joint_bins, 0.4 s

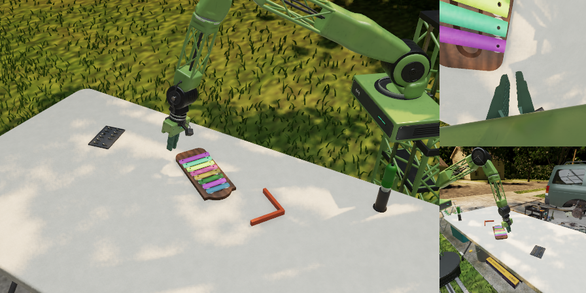R joints 7 60 102 -143 -6 1, 913 -86 59, 23 4 -97, 68 71 19, 14. Torso joints 791. Base. Camera 979 1360 1123, -14 -80 -59, -99 17 1

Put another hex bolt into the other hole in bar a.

134 136 108 117 161 115 35 128 128 128 128
